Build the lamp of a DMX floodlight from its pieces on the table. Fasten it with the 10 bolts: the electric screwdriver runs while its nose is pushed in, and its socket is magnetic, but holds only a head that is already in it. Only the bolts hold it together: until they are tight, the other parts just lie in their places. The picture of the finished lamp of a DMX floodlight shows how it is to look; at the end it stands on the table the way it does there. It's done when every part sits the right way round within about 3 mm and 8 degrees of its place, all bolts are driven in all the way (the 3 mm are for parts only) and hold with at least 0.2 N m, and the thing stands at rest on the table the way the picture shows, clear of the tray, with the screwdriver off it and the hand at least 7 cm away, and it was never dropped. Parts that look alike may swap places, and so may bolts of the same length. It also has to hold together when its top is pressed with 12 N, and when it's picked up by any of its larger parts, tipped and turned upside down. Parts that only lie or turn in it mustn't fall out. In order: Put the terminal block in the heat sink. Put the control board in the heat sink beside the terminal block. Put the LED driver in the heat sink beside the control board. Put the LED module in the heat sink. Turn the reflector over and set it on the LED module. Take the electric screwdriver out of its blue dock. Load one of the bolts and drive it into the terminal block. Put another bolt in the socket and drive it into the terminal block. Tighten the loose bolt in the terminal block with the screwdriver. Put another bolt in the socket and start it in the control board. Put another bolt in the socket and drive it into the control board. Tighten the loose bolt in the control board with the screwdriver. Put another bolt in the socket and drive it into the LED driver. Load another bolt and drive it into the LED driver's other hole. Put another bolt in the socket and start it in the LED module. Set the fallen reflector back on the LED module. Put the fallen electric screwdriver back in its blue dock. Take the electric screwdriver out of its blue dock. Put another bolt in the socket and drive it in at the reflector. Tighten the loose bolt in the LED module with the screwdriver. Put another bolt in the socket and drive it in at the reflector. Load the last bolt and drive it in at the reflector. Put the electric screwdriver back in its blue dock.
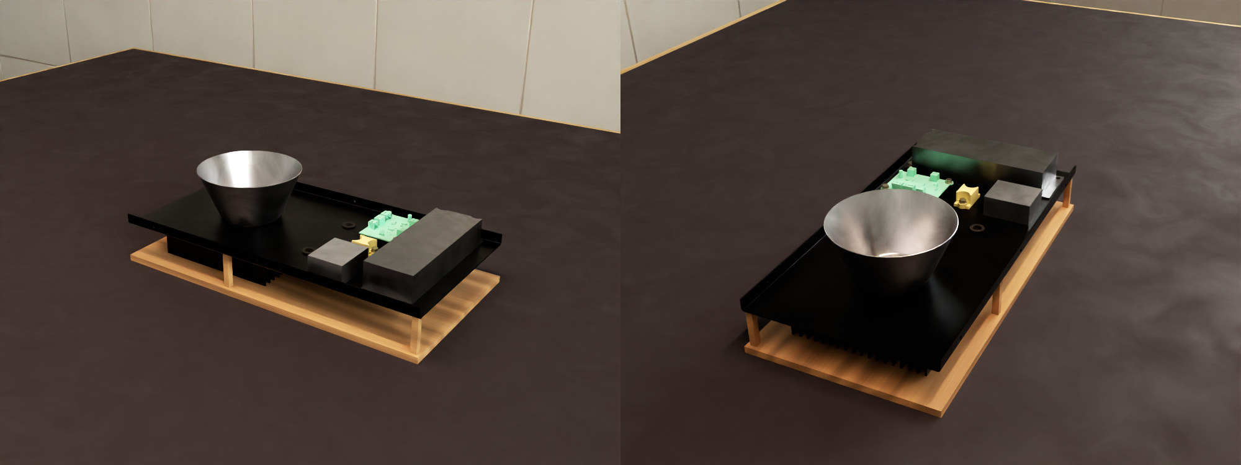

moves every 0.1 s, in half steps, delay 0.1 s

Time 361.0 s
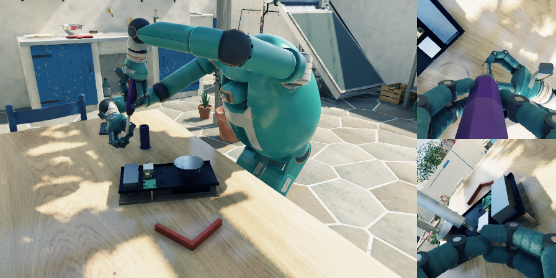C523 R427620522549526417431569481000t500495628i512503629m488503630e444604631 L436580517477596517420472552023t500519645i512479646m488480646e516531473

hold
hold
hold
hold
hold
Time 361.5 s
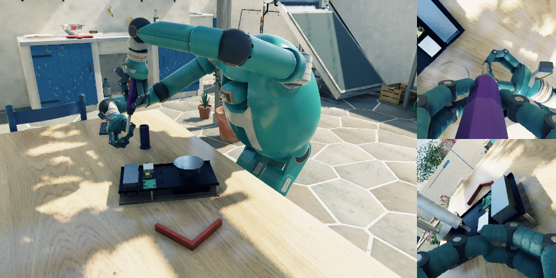C523 R427620522549526417431569481000t500495628i512503629m488503630e444604631 L436580517477596517420472552023t500519645i512479646m488480646e516530473

hold
hold
hold
hold
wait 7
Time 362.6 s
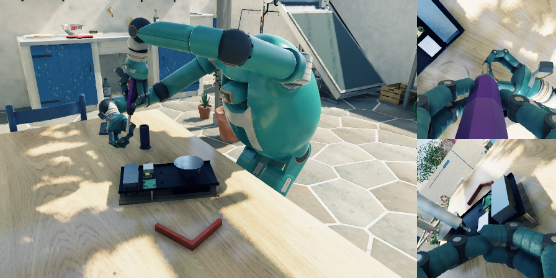C523 R427620522549526417431569481000t500495628i512503629m488503630e444604631 L436580517477596517420472552023t500519645i512479646m488480646e516530473

hold
hold
hold
hold
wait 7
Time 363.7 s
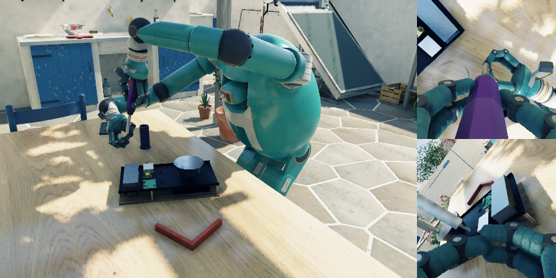C523 R427620522549526417431569481000t500495628i512503629m488503630e444604631 L436580517477596517420472552023t500519645i512479646m488480646e516530473

hold
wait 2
Lm500511496
hold
hold
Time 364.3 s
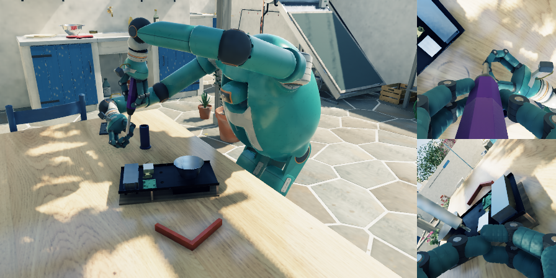C523 R427620522549526417431569481000t500495628i512503629m488503630e444604631 L436580517477596517420472552023t500520645i512479646m488480646e516530473

hold
hold
hold
hold
hold
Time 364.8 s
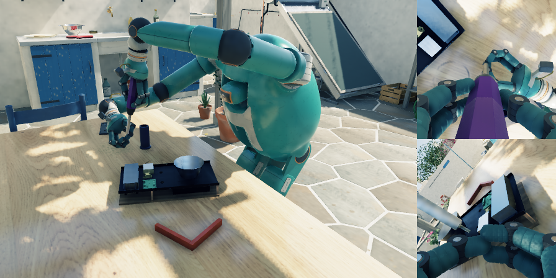C523 R427620522549526417431569481000t500495628i512503629m488503630e444604631 L436580517477596517420472552023t500520645i512479646m488480646e516530473

hold
hold
hold
hold
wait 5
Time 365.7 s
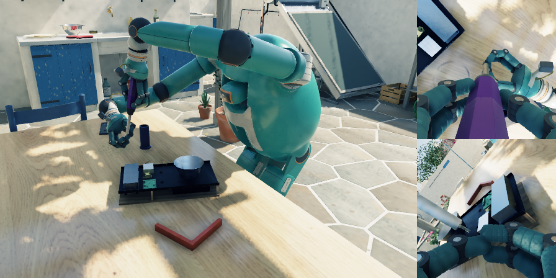C523 R427620522549526417431569481000t500495628i512503629m488503630e444604631 L436580517477596517420472552023t500520645i512479646m488480646e516530473

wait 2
R501500503 L501498498498500499500
R495498511 L507502490498500496500t500486495
R485494526 L515508477494500494500
R474490547506500499500t500499500i500501501m500501500 L528516454492500487500
R468488567516502498500t500495501i500506501m500505501 L540522435489500483500
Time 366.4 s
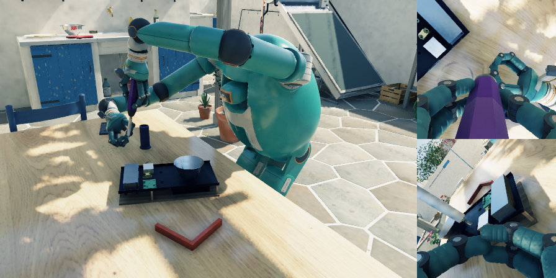C523 R426619525549526417431569481000t500495628i512503629m488503630e444604633 L438581515480597515419475553023t500519645i512479646m488480646e516530473

R463494583530504498500t500493501i500508501m500508501 L545528424487500480500
R459500592542508494500t500494501i500507501e474440562 L549532422486500477500
R459504595549510494500 L545536427487500480500t500487495e518504483
R460506594551512495500t500498500 L538538441489500483500
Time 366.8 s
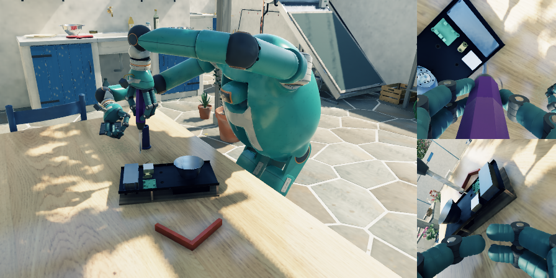C523 R418618542547541422432573497003t500489629i512509630m488510631e440595644 L448587500494600507417491554023t500520645i512479646m488480646e521532468

R462502592549514498500i500501500 L522532467494500491500m500510497
R463514593550516497500 L510540485497500493500
R459506592549518498500 L499526497
R460510594549518501500 L499518502
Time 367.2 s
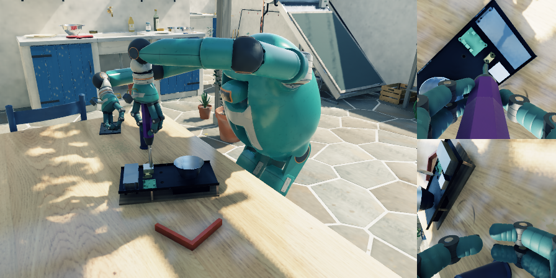C523 R409620562541566437435569531007t500487629i512511631m488512631e437582653 L453595491502600502416501555023t500520645i512480646m488480646e523534466

R462514592548520503500 L502508501
R463516590547522505500
R463518590546524506500
R463522590547524509500
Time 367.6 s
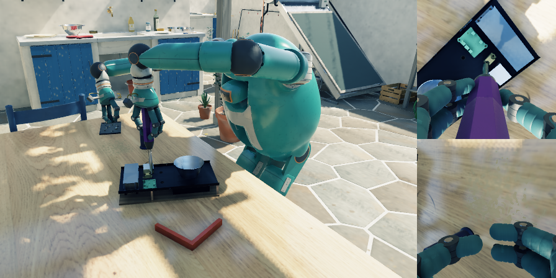C523 R400624582531586459441551563007t500487629i512511631m488512631e436572658 L453598491502600501416501555023t500520645i512480646m488480646e522536466

R462528587546524511500
R464532589546526511500
R464532589543528514500
R464534584541526515500
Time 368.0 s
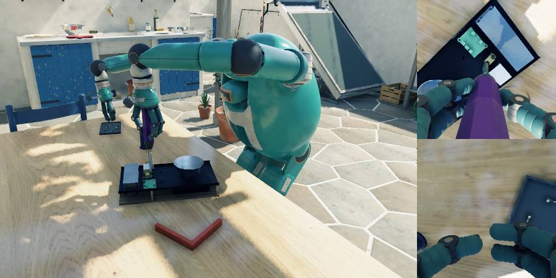C523 R392630602519597485453522585007t500487629i512511631m488512631e437568660 L453598491503600501416501555023t500520645i512480646m488480646e522536466

R467536576538524515500
R473536564531520515500
R484532540520512510500
R492528516
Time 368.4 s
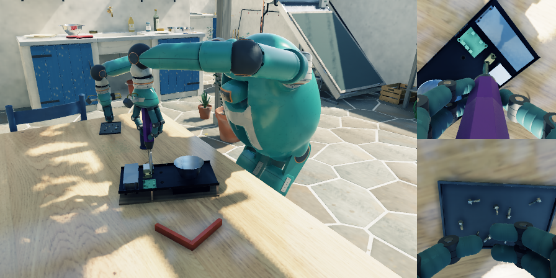C523 R385636617509599507467496594007t500487629i512511631m488512631e437568661 L453598491502600501416501555023t500520645i512480646m488480646e522536466

R498516503502502501500
hold
hold
hold
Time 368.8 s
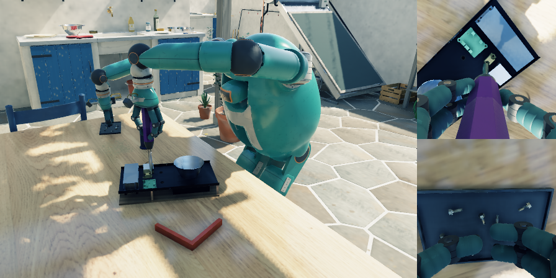C523 R383641621506599513471490595007t500487629i512511631m488512631e437569660 L453598491502600501416501555023t500520645i512480646m488480646e522535466

hold
hold
hold
hold
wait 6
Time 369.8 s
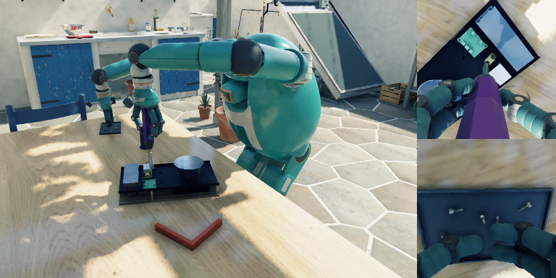C523 R383641621506599513471490595007t500487629i512511631m488512631e437569660 L453598491502600501416501555023t500520645i512480646m488480646e522536466

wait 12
Li500511496
hold
hold
hold
hold
hold
hold
hold
hold
hold
hold
R498506499 L500500500
R493518496 L497502501
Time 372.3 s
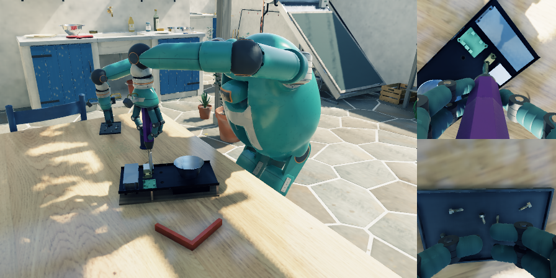C523 R383641621506599513471490595007t500487629i512511631m488512631e437569660 L453598491502600501416501555023t500520645i512480646m488480646e522536466

R491526496 L496504499
R494524498 L497504498
R497518501 L500504500
R502508501502498501500 L502504501
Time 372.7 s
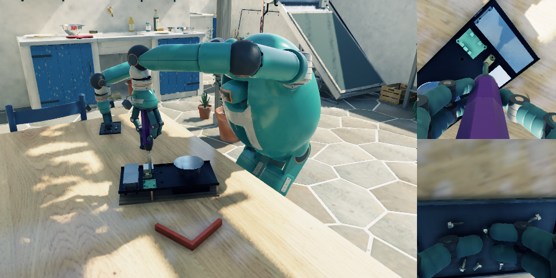C523 R382646620506599513471490595007t500487629i512511631m488512631e436572658 L453599491502600501416501555023t500520645i512480646m488480646e522536466

Rt500505501i500495500m500495500 L500504500
R501502503500500500500 L500504500
Ri500495500m500495500 L500502500
Rt500504500i500496500m500495499
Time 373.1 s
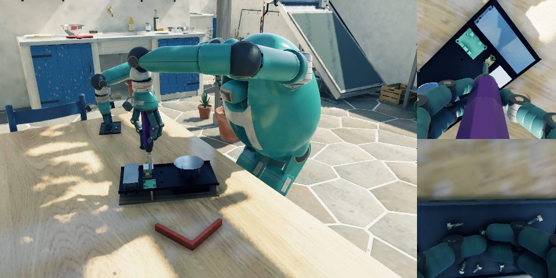C523 R382646620506599513471489595000t500491629i512508630m488509631e436572658 L453600491502600501416501555023t500520645i512480646m488480646e522537466

Rt500500499i500499500m500498499
Rt500502498i500498499m500497498
R500500500t500503498i500497499m500497498
R501494498t500503499
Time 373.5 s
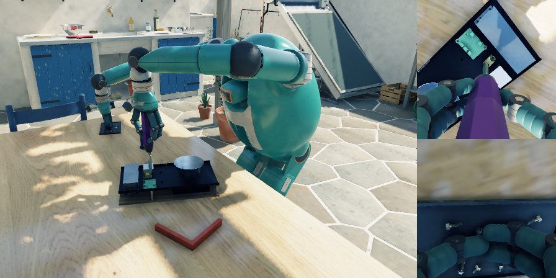C523 R382646621506599513471489595000t500494628i512505630m488505630e436572658 L453600491503600501416501555023t500520645i512480646m488480646e522537466

R501488498t500502500i500498500m500499500
R500484500m500499500
R500486500t500502499
Rm500498499
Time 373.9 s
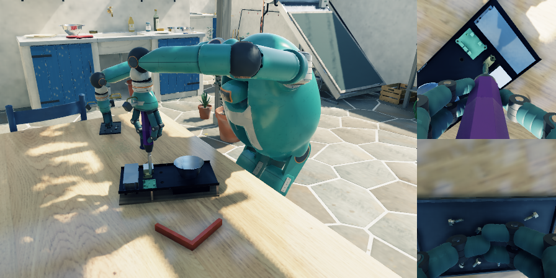C523 R382644620506599513471489595000t500495629i512504630m488504630e436571658 L453600491502600501416501555023t500520645i512480646m488480646e522537466

hold
Ri500498499
Rm500497499
hold
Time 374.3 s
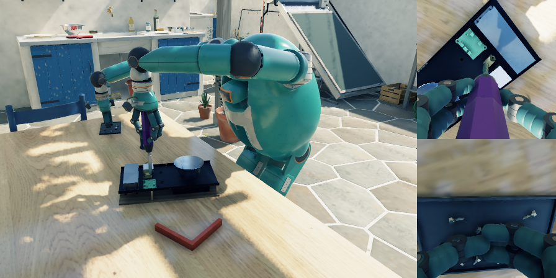C523 R382644620506599513471489595000t500495629i512504630m488504630e436571658 L453600491502600501416501555023t500520645i512480646m488480646e522537466

Rt500503498
hold
hold
hold
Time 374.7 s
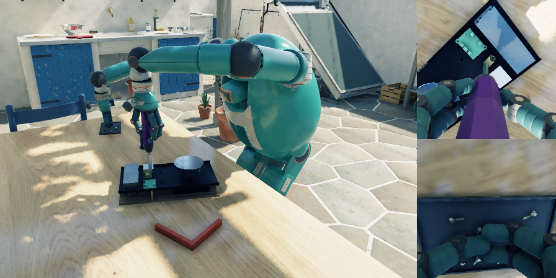C523 R382644620506599513471489595000t500495629i512504630m488503630e436571658 L453600491502600501416501555023t500520645i512480646m488480646e522537466

hold
hold
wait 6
L503498499
L504498498
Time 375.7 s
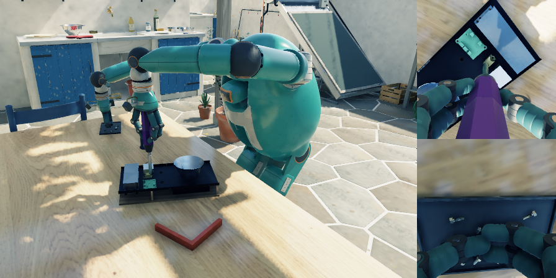C523 R382644620506599513471489595000t500495629i512504630m488503630e436571658 L453600491502600501416501555023t500520645i512480646m488480646e522537466

L505498496
L505498496
L504498498
L503498499
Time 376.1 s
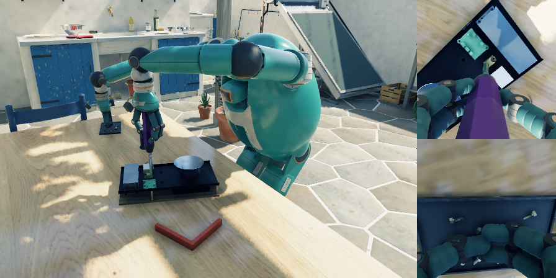C523 R382644620506599513471489595000t500495629i512504630m488503630e436571658 L454601490502600501416501555023t500520645i512480646m488480646e523537465

Lt500486494
hold
L500496500
Li500512496m500511496
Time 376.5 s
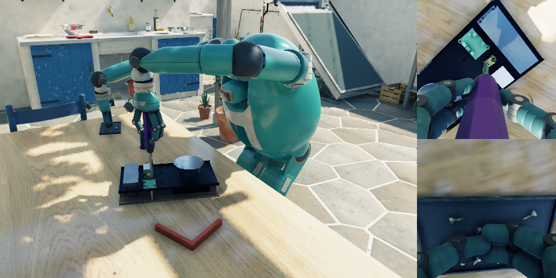C523 R382644620506599513471489595000t500495629i512504630m488503630e436571658 L454601490502600501416501555023t500519645i512479646m488480646e523537465

L499496502
L499498502
Lt500486494
hold
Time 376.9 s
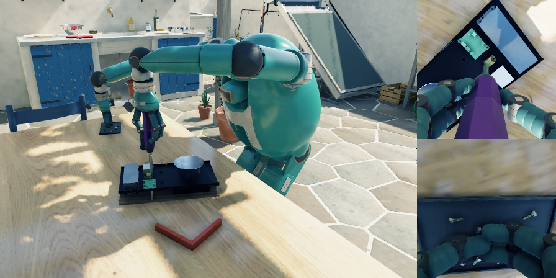C523 R382644620506599513471489595000t500495629i512504630m488503630e436571658 L454600490502600501416501555023t500519645i512479646m488480646e523537465

hold
hold
Lt500485494
hold
Li500513496m500512496
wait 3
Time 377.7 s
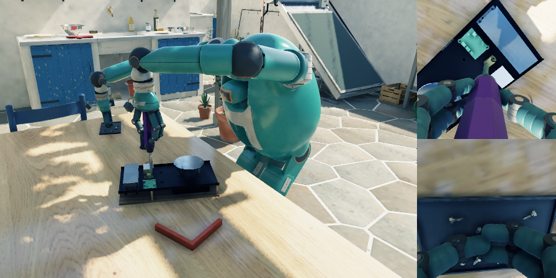C523 R382644620506599513471489595000t500495629i512504630m488503630e436571658 L454600490502600501416501555023t500519645i512479646m488480646e523537465

Lt500486494i500512496m500511496
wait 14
L503498499
L503500499
L500502500m500512496
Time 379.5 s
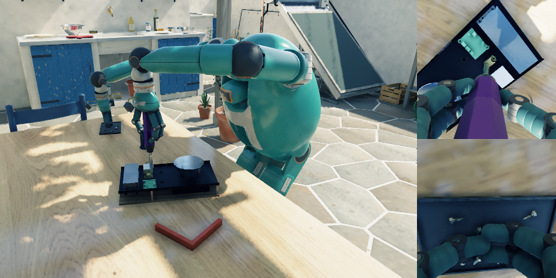C523 R382644620506599513471489595000t500495629i512504630m488503630e436571658 L454600490502600501416501555023t500519645i512479646m488480646e523537465

L500502500
L500502500
L500502500
Lt500485494i500513495
hold
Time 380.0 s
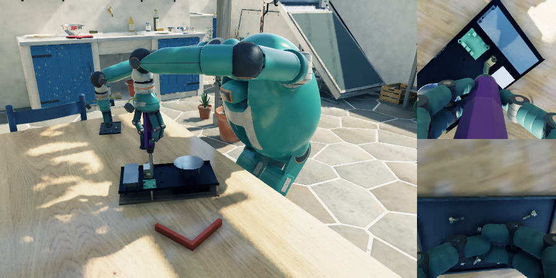C523 R382644620506599513471489595000t500495629i512504630m488503630e436571658 L454601490502600501416501555023t500519645i512479646m488480646e523537465

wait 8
L500500500
L500494500m500513496
L500492500
L498492499
L498496499
L500500500
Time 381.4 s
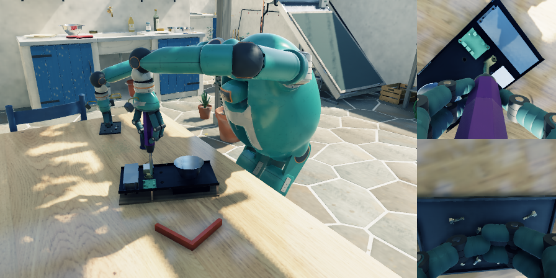C523 R382644620506599513471489595000t500495629i512504630m488503630e436571658 L454601490503600501416501555023t500519645i512480646m488480646e523537465

L500502500m500512496
L501504498
hold
R500500500 L502500501
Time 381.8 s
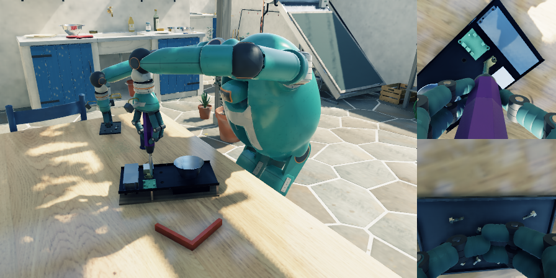C523 R382644620506599513471489595000t500495629i512504630m488503630e436571658 L454601490502600501416501555023t500519645i512480646m488480646e523537465

hold
hold
hold
Li500513496
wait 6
L500498500
L500494500
L500492500
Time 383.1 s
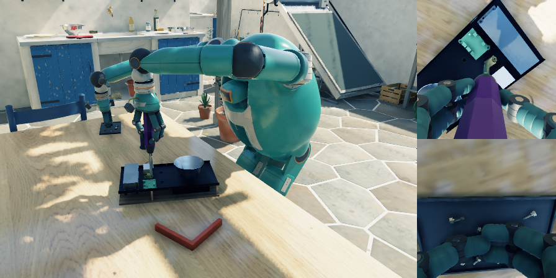C523 R382644620506599513471489595000t500495629i512504630m488503630e436571658 L454601490503600501416501555023t500519645i512480646m488480646e523537465

hold
L500498500
L500502500
hold
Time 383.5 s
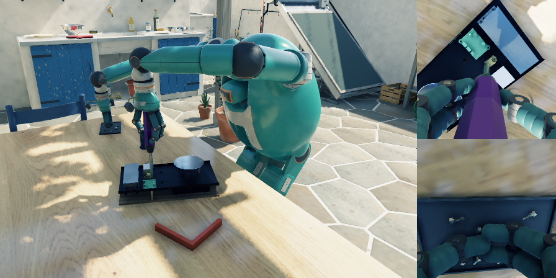C523 R382644620506599513471489595000t500495629i512504630m488503630e436571658 L454601490502600501416501555023t500519645i512479646m488480646e523537465

L499502502
L499502502
hold
hold
hold
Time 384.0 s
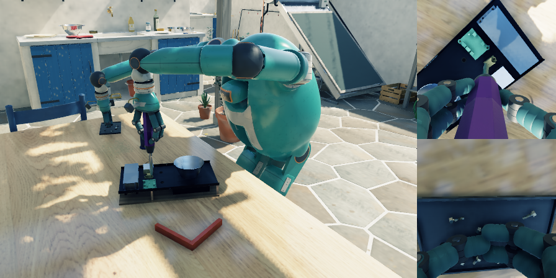C523 R382644620506599513471489595000t500495629i512504630m488503630e436571658 L454601490502600501416501555023t500519645i512479646m488480646e523537465

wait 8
L500498500
L500494500
L501492498
L503494499
L502498501t500486495
L500502500
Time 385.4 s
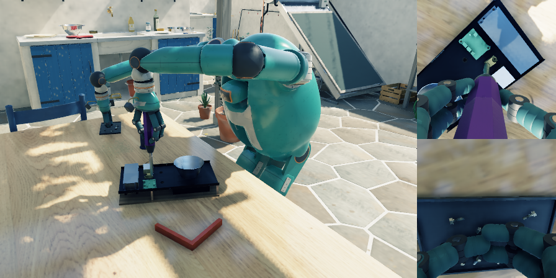C523 R382644620506599513471489595000t500495629i512504630m488503630e436571658 L454601490503600501416501555023t500519645i512479646m488480646e523537465

hold
L500502500i500512496
hold
hold
L500502500
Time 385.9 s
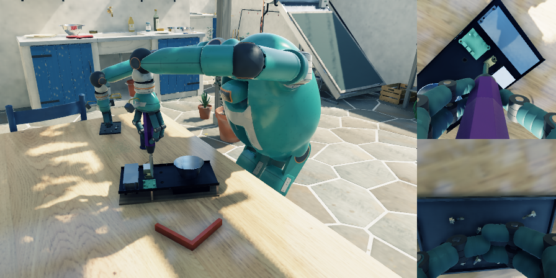C523 R382644620506599513471489595000t500495629i512504630m488503630e436571658 L454601490502600501416501555023t500520645i512480646m488480646e523537464

Lm500511496
Lt500486495
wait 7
L500498500
L500494500
hold
L499494502
L499500502
L499502502
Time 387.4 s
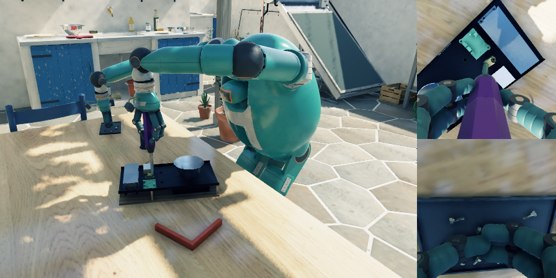C523 R382644620506599513471489595000t500495629i512504630m488503630e436571658 L454601490502600501416501555023t500520645i512480646m488481646e523537465

L500504500
hold
L500504500t500485494
hold
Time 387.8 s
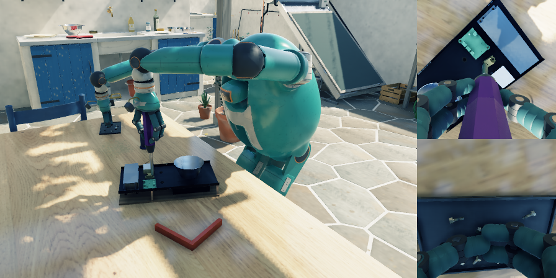C523 R382644620506599513471489595000t500495629i512504630m488503630e436571658 L454601490502600501416501555023t500520645i512480646m488481646e523537465

hold
L501504498
hold
hold
L500504500
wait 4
L500498500
L500492500
L500486500
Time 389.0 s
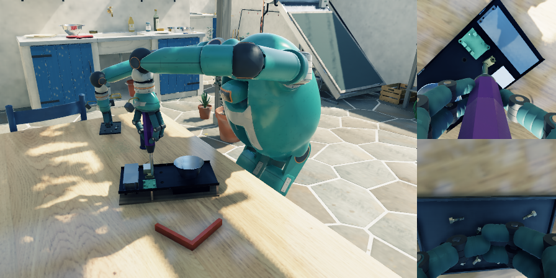C523 R382644620506599513471489595000t500495629i512504630m488503630e436571658 L454601490503600501416501555023t500520645i512480646m488481646e523537465

L500480500
L500482500
hold
hold
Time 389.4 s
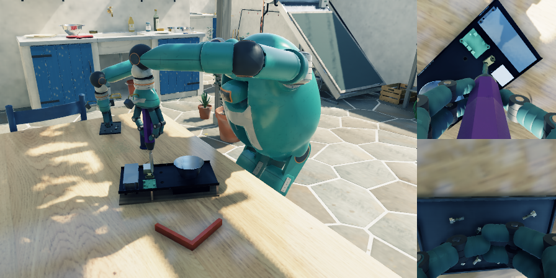C523 R382643620506599513471489595000t500495629i512504630m488503630e436571658 L454598490502600501416501555023t500520645i512480646m488481646e523536465

hold
hold
hold
hold
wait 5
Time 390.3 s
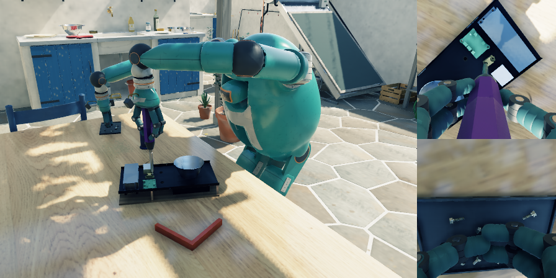C523 R382644620506599513471489595000t500495629i512504630m488503630e436571658 L454598490502600501416501555023t500520645i512480646m488481646e523536465

hold
hold
hold
hold
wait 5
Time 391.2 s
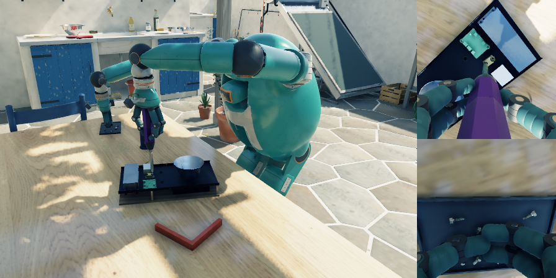C523 R382644620506599513471489595000t500495629i512504630m488503630e436571658 L454598490502600501416501555023t500520645i512480646m488481646e523536465

hold
hold
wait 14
Lt500484494
hold
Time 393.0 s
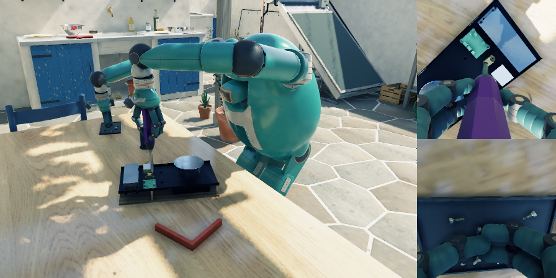C523 R382644620506599513471489595000t500495629i512504630m488503630e436571658 L454598490502600501416501555023t500520645i512480646m488480646e523536465

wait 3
L500502500
L500504500
L500506500
L500504500
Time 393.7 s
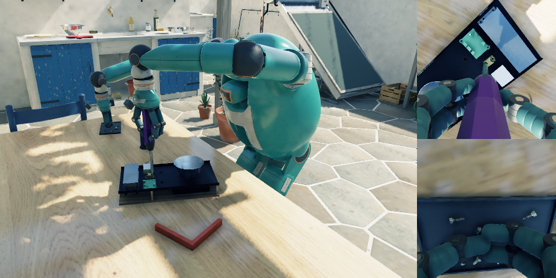C523 R382644620506599513471489595000t500495629i512504630m488503630e436571658 L454599490502600501416501555023t500520645i512480646m488480646e523536465

hold
L500502500
L500502500
L502504501
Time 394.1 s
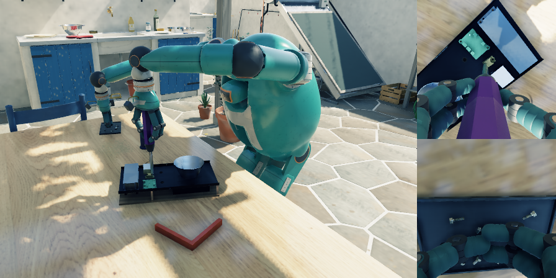C523 R382644620506599513471489595000t500495629i512504630m488503630e436571658 L454600490503600501416501555023t500520645i512480646m488480646e523537465

hold
hold
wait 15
L498498499
L496498499
